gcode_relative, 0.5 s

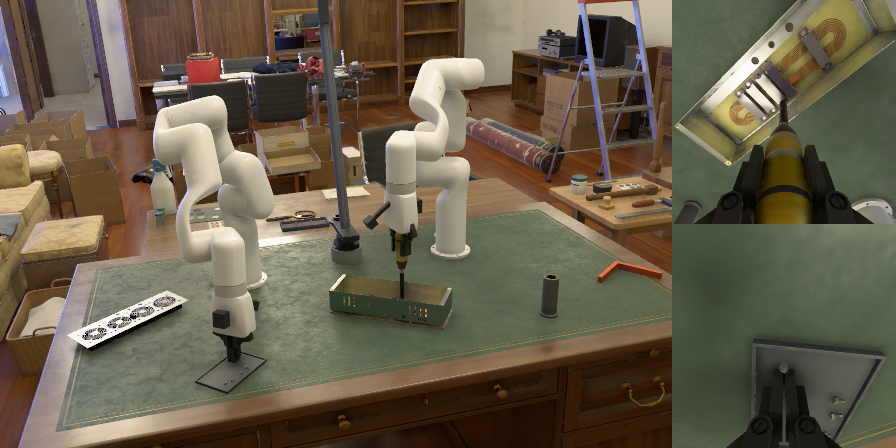R 493 -406 29, 8 -6 -99, 61 80 0, 2. L 364 61 186, -1 -1 -100, -97 -24 1, 32. Camera 1867 -446 856, -91 20 -36, 24 97 -5

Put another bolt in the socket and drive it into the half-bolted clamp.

T1 G91 G1 X0.2 Y1.2 Z9.7 A0.6 B0.0 C0.0 S0.6
T2 G91 G1 X0.6 Y-0.6 Z10.1 A0.0 B0.0 C0.0 S0.0
